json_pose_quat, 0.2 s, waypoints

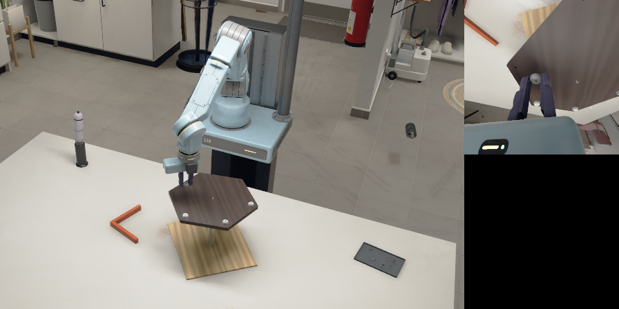R 598 60 240, -1 0 -100, -63 77 1, 18. Base. Camera 1853 623 1266, -79 -27 -56, -36 93 6
{"arm": {"position": [0.598, 0.060, 0.240], "rotation": [0.004, 0.336, -0.942, -0.001], "gripper": 0.018}, "base": [0.000, 0.000, 0.000]}

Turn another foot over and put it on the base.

{"arm": {"position": [0.612, 0.032, 0.229], "rotation": [0.000, 0.383, -0.924, 0.000], "gripper": 0.014}, "base": [0.000, 0.001, 0.000]}
